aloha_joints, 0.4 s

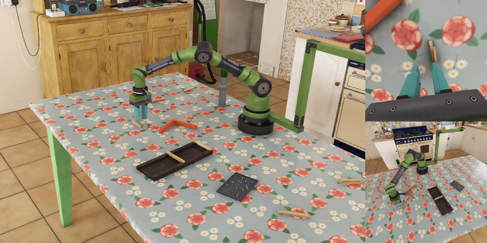R joints 24 55 -25 67 1 74 16, 437 -330 37, 0 0 -100, 100 7 0, 27. Camera 1245 1129 814, -53 -73 -43, -82 58 2
[0.413, 0.957, -0.430, 1.165, 0.025, 1.291, 0.285, 0.29]

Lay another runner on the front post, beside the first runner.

[0.415, 0.965, -0.427, 1.172, 0.034, 1.273, 0.287, 0.29]
